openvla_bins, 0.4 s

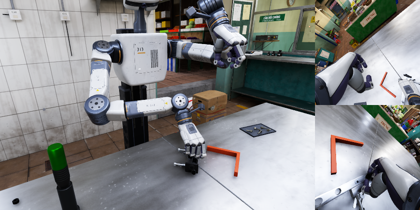R 150 206 748, 3 94 34, 41 30 -86, 12, tips 17 28 106, 17 66 108, 6 44 68, -10 41 61, -22 40 56. L 223 -116 601, 3 94 34, -51 -28 81, 14, tips 17 -26 107, 17 -68 108, 6 -43 74, -10 -40 66, -21 -39 60. Camera 474, -2 -94 -35

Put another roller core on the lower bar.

126 102 119 112 102 114 30 128 128 128 128 128 128 128 127 133 128 127 132 128 127 131 128 128 128 128 128 128 38 128 128 128 128 128 128 128 128 128 128 128 128 128 128 128
